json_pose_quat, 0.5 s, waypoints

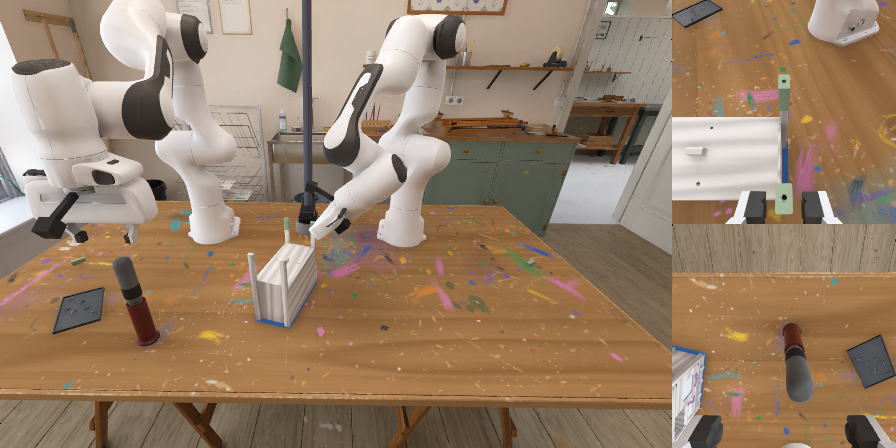R 607 -315 303, 0 0 -100, 0 -100 0, 80. L 335 54 190, -21 -72 -67, -96 28 0, 23. Camera 1107 108 591, -89 0 -45, -1 100 1
{"right": {"position": [0.607, -0.315, 0.303], "rotation": [0.001, -1.000, 0.000, 0.001], "gripper": 0.080}, "left": {"position": [0.335, 0.054, 0.190], "rotation": [0.326, 0.548, -0.730, 0.245], "gripper": 0.023}}

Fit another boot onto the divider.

{"right": {"position": [0.607, -0.316, 0.303]}, "left": {"position": [0.335, 0.060, 0.223], "rotation": [0.326, 0.548, -0.730, 0.246]}}
